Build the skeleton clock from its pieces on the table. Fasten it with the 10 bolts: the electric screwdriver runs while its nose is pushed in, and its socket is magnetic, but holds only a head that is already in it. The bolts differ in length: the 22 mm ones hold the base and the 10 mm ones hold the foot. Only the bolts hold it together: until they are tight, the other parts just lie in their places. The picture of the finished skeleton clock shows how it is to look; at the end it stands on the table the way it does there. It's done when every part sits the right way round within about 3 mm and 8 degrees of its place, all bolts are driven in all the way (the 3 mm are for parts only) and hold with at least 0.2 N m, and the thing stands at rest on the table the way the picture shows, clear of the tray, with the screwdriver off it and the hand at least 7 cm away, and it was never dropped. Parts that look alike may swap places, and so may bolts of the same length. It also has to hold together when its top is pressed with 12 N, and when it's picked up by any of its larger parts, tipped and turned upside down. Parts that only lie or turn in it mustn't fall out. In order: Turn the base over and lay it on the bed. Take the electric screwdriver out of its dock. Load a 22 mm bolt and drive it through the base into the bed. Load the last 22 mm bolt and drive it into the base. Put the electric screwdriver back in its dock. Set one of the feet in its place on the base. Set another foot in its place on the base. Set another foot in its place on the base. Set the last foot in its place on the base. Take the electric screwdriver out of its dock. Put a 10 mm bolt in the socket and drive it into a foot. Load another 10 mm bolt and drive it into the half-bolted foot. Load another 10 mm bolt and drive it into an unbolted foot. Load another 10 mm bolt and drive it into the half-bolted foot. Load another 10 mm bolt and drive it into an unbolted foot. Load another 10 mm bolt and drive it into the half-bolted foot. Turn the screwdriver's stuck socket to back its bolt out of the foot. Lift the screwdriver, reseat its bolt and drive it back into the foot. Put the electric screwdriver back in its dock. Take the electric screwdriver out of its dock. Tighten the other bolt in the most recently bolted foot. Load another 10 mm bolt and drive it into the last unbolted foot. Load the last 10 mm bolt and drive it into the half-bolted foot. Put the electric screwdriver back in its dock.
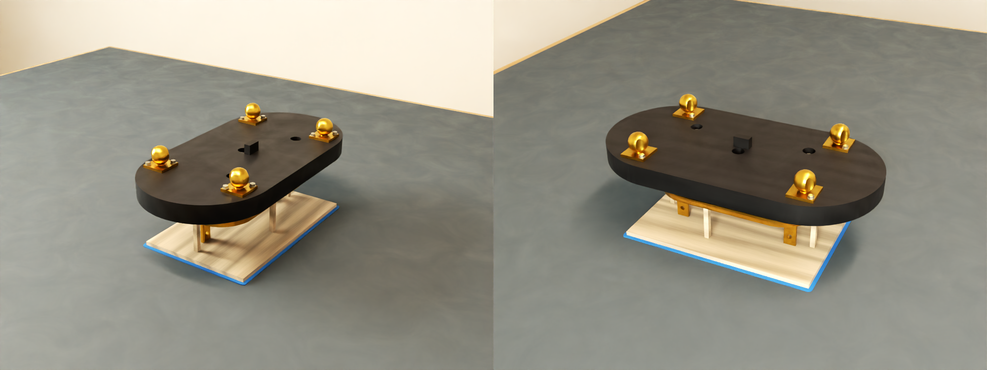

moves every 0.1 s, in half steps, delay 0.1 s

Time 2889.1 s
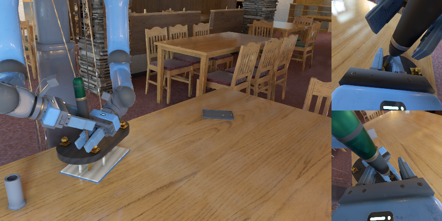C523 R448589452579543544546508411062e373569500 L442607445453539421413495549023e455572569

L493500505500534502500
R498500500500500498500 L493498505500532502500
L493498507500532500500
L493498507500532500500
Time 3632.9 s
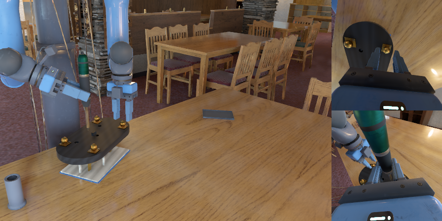C523 R445575467588544515517500401030e363574527 L467608497501600495594498465038e453573575

L498516500507500503500
L498514500504500501500
L498514502
L498514500
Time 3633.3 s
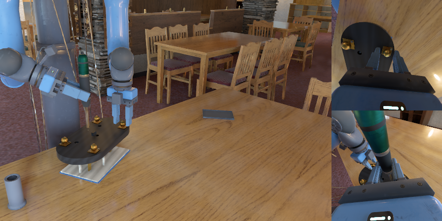C523 R445575467588544515517500401030e363574527 L467612496499600500594501465038e454573572

L498514500500500500503
L500510500
L500506502498500500497
L500504502
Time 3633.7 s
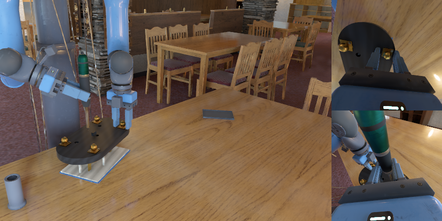C523 R445575467588544515517500401030e363574527 L466614496499600500594501465040e454573573

L500504502500500500500
hold
hold
hold
hold
